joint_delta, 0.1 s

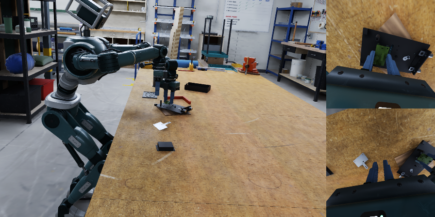R joints 103 57 -93 106 -81 96 -131, 440 -270 143, 0 0 -100, 0 100 0, 16. L joints 97 -8 -106 56 -75 80 112, 512 -80 49, 0 1 -100, 77 -63 -1, 32. Torso joints 259. Base. Camera 420 -1714 511, 4 95 -30, 100 -2 6

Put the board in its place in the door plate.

L492497496495496494499495
